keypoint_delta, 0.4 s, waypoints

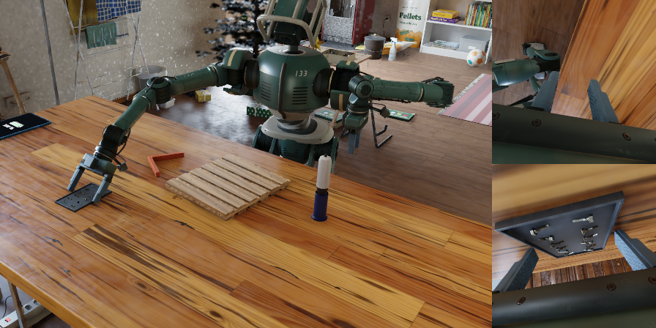R -497 816 1377, -40 71 -58, 82 0 -57, 110. L 370 699 1509, 1 100 1, -47 1 -88, 42. Base. Camera 1592, 1 45 89, 100 -2 0

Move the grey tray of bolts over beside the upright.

R500500500536500474463500525 L500500500499500500499500500 B500500500
